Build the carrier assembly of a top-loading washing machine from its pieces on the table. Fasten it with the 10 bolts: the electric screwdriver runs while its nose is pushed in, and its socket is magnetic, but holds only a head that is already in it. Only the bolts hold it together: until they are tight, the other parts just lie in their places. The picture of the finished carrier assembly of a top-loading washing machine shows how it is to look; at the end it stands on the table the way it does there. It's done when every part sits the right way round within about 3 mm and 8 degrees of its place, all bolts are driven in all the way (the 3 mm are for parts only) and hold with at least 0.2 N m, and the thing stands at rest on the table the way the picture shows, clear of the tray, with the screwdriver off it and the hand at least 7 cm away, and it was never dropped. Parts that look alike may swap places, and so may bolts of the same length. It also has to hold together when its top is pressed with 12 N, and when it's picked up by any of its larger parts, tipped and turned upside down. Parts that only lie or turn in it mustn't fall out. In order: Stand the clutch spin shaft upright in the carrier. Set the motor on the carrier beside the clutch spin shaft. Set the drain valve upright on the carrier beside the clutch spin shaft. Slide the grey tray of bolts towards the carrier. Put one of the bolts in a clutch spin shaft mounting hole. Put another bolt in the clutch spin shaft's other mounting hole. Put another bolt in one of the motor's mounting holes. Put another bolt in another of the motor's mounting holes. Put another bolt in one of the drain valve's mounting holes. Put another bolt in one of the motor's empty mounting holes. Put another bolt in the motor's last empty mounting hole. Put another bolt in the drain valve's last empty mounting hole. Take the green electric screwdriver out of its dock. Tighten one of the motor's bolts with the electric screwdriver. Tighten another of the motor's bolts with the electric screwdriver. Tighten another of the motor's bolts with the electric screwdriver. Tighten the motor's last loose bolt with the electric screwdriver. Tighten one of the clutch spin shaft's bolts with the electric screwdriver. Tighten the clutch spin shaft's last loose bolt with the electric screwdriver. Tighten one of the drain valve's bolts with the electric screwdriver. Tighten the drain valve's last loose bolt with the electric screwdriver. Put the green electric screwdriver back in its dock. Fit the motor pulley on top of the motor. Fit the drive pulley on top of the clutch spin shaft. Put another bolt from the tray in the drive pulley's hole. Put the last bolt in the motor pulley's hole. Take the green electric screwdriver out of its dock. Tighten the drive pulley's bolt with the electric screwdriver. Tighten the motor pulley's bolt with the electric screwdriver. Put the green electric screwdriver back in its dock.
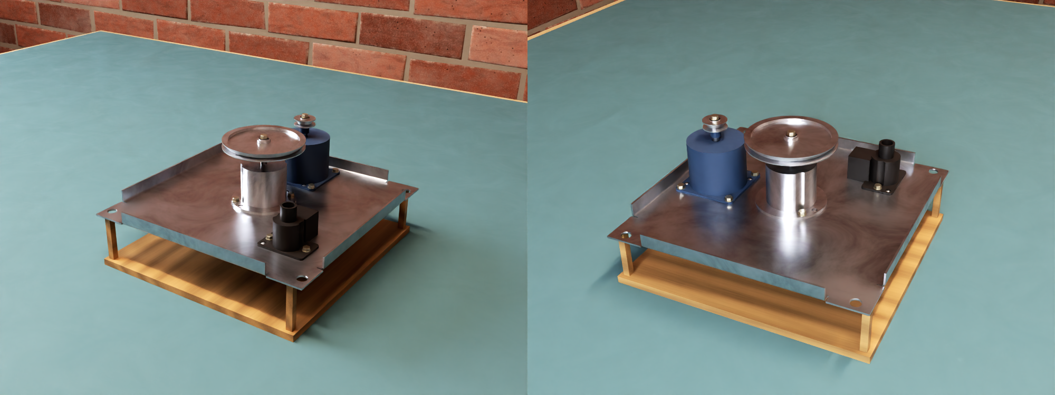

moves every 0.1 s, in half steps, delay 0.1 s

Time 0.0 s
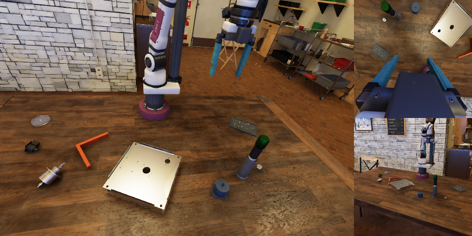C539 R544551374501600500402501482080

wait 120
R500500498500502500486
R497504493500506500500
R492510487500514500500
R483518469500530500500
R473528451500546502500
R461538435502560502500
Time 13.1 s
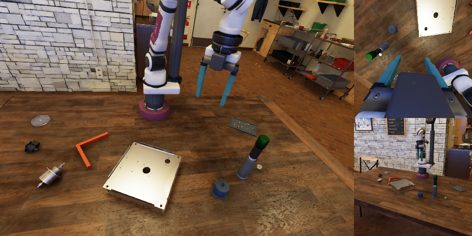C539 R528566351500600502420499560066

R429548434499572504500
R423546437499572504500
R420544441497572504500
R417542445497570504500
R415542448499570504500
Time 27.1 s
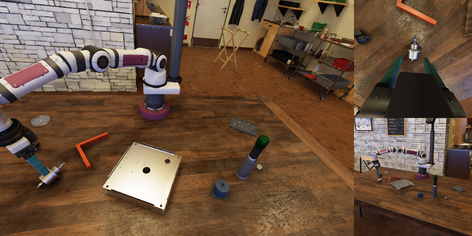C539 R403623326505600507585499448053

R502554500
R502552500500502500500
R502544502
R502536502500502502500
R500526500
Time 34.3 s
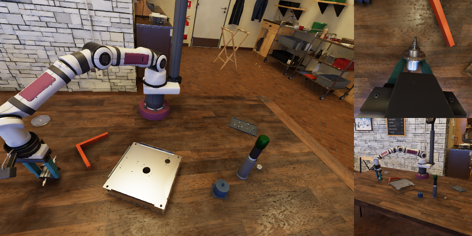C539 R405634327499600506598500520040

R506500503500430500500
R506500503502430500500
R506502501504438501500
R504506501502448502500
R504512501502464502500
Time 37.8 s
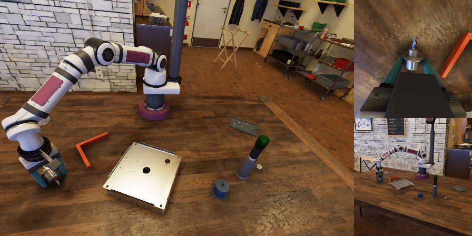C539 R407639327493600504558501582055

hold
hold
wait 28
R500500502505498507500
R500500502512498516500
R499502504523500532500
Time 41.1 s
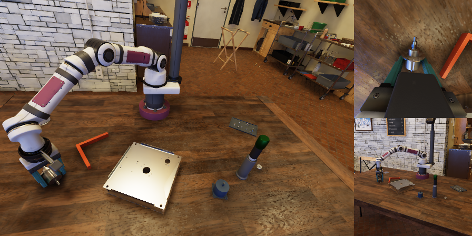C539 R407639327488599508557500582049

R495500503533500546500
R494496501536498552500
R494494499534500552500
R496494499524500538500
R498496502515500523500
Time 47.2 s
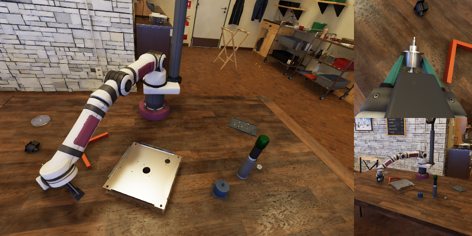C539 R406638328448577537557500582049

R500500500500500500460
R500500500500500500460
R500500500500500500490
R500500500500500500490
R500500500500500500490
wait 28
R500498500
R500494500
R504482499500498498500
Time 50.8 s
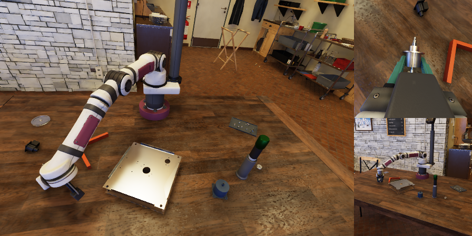C539 R406638328448577537557500582040

R509470497501498494500
R523456493498494486500
R544446491498490475500
R564444490498484461500
R576446490497480451500
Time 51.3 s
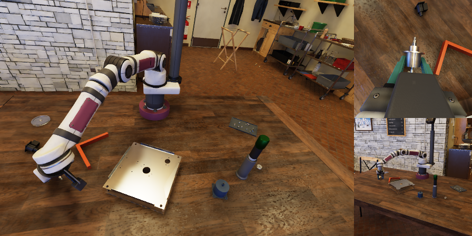C539 R413628326456584532551494586040

R586452491496478445500
R594458494497474441500
R598464497497472439500
R599468501498472437500
R600472505496472435500
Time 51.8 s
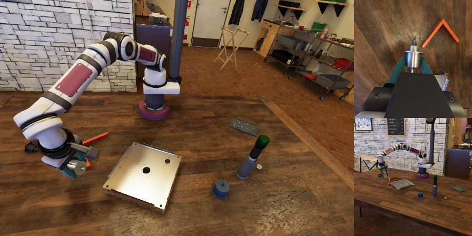C539 R439616324502597523518477596040

R602474508496472433500
R601476512498470433500
R600476518499470431500
R598482523501472429500
R595488529501472429500
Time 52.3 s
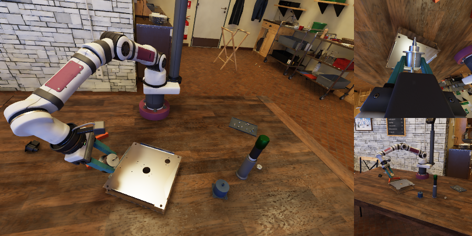C539 R466610328551581528478481596040

R590498530501474431500
R584508531502476434500
R569518525502482446500
R548530518500488460500
R529536511500492474500
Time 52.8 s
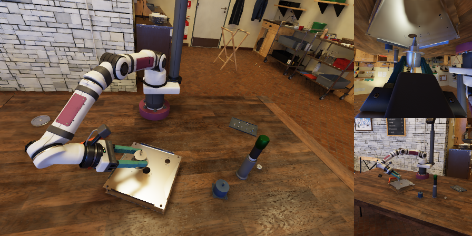C539 R485614335578547541454499589040

R514534504
R504526501
R502516500
R500506500500500500500
hold
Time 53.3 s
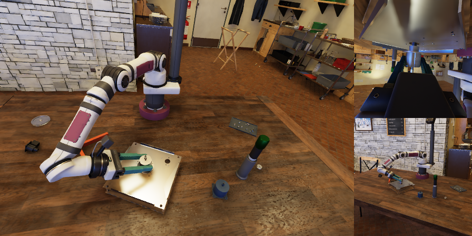C539 R487620335580543542453501588040

hold
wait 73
R502504502497500508500
R504508503492500515500
R504510501492500515500
R502510498492500513500
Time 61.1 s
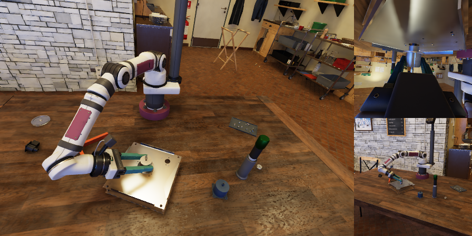C539 R488621336577550540453501588040

R502508500
R502504500
R502504502
R504504503
R504504503
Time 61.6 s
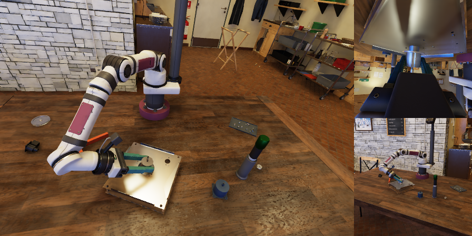C539 R488622335575554539453502588040

R504504503
R502502502502500498500
R500502502503500496500
R500500500503500492500
R498498500505500493500
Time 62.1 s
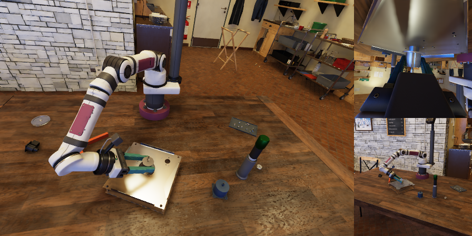C539 R489623336576552539453502588040

R498498500505500493500
R498498500503500492500
R498500500505500493500
R498500500505500493500
R498500500503500492500
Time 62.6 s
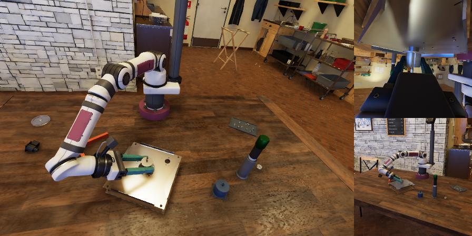C539 R488623336578546541453501588040

R498500498503500494500
R498500500503500496500
hold
hold
hold
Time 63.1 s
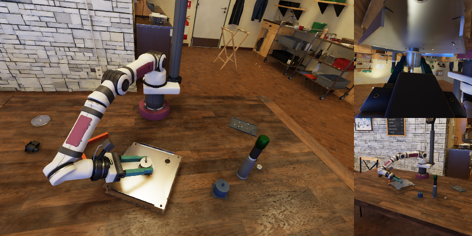C539 R488623335581542542453502588040

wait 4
R500500500
R500502500
R500506500
R500508500
R500508500
R500508500
R500506500
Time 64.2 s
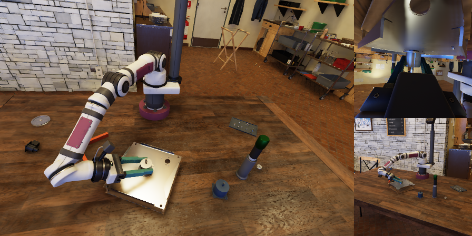C539 R488625335580542542453501588040

hold
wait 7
R500504500500500500515
R500504500500500500509
hold
R500502500
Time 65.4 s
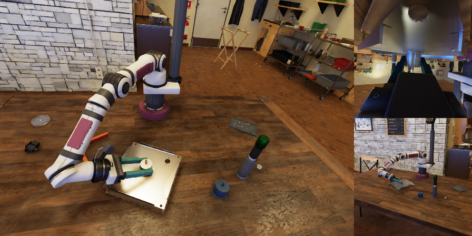C539 R488625335580542542453501588049

hold
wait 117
R500500500498500502500
R500500500497500506500
R498500500494500511500
R498502500489500521500
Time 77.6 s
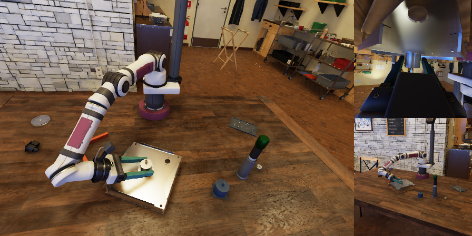C539 R488626335579544542453501588049

R498502500483500530500
R496502499482500536500
R496500497480500539500
R496500497477498541500
R494502497477498543500
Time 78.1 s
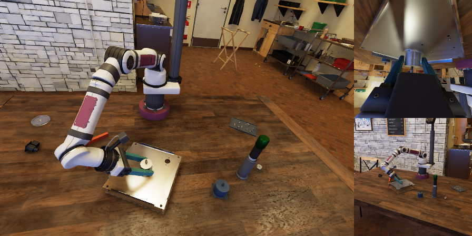C539 R487626335565568533453501588049

R492502497477500545500
R492502497477500547500
R492502499476500549500
R494502499476498551500
R494502497474498549500
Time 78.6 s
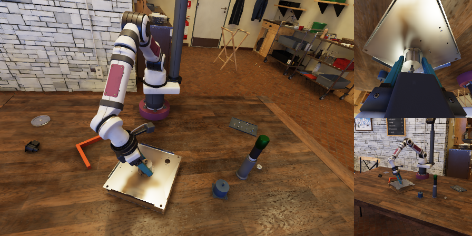C539 R486627335526596514453500588049

R497500495478500539500
R499498496484500524500
R499498496492500513500
R500500498
hold
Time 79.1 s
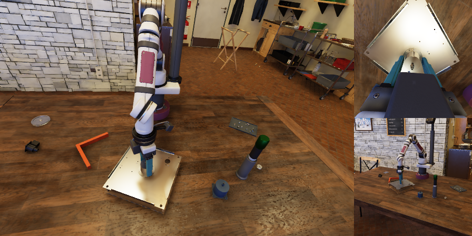C539 R485626334501600500453501588049

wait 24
R500500500500500500460
R500500500500500500460
R500500500500500500460
hold
R500500500500500500460
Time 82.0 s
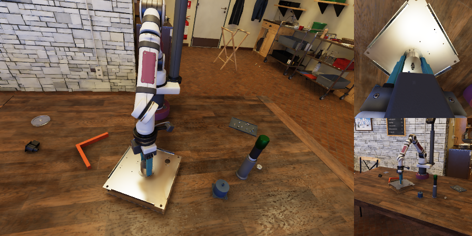C539 R485626334501600500453501588040

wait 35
R500500500500498500500
R498498500500496500500
R498498500500484500500
R498498500500468500500
R498498500500454502500
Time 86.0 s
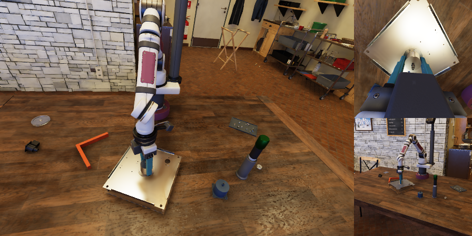C539 R485626334501600500448501586040

R500498500500444502500
R500498500500440500500
R500498500500438500500
R500498500500440500500
R500498500500440500500
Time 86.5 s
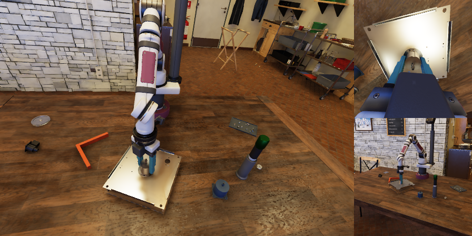C539 R486626334501600500411501545040

R500498500500440500500
R498500500500440500500
R500500500500440500500
R500500500500438500500
R500498500500440502500
